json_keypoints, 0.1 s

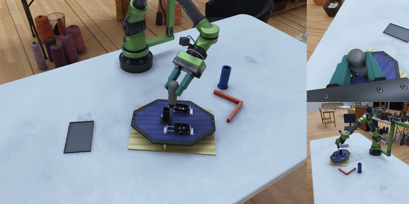R 474 -91 216, 26 -78 -57, -94 -33 3, 34. Camera 1015 -469 768, -64 36 -68, 49 87 -1
{"arm": {"points": [443.3, 2.2, 284.5, 499.7, -82.0, 214.8, 448.9, -100.0, 216.3]}}

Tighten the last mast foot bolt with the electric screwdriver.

{"arm": {"points": [443.1, 1.7, 279.3, 483.7, -87.6, 209.5, 464.8, -94.3, 210.0]}}
